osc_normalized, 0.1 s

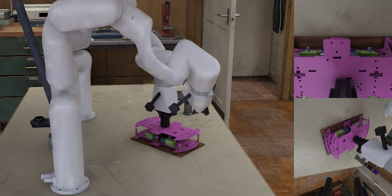R 481 -234 235, 1 75 -66, -50 58 64, 34. L 413 0 89, 0 0 -100, -68 73 0, 7. Camera 208 -1636 709, 8 95 -30, 100 -8 0

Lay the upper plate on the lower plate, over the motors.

[0.000, 0.000, 0.000, 0.000, 0.000, 0.000, 0.23, 0.000, 0.000, -0.019, 0.000, 0.000, 0.000, 0.99]
